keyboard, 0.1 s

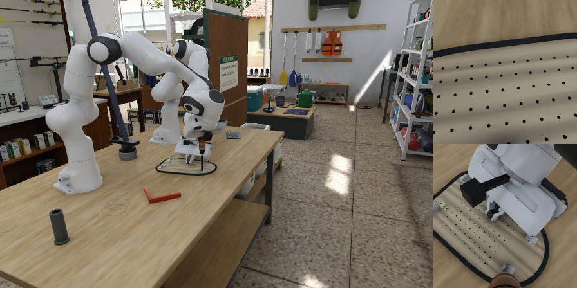R -76 419 1347, -26 80 54, 91 3 40, 33. L -157 581 1452, -29 69 -66, -92 0 40, 0. Camera 605, -1 32 95, 100 2 0

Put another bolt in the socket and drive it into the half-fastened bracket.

R> x10
